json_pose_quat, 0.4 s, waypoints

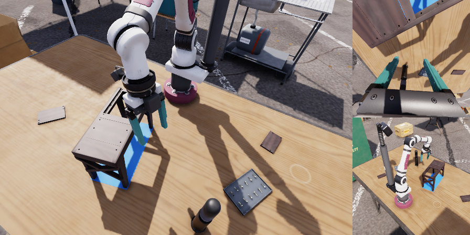R 415 122 224, 2 19 -98, -97 26 3, 69. Camera 645 293 619, -59 -28 -76, -49 87 7
{"arm": {"position": [0.415, 0.122, 0.224], "rotation": [0.069, -0.605, 0.790, 0.071], "gripper": 0.069}}

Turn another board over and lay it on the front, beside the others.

{"arm": {"position": [0.367, 0.254, 0.187], "rotation": [-0.009, -0.428, 0.887, 0.174]}}
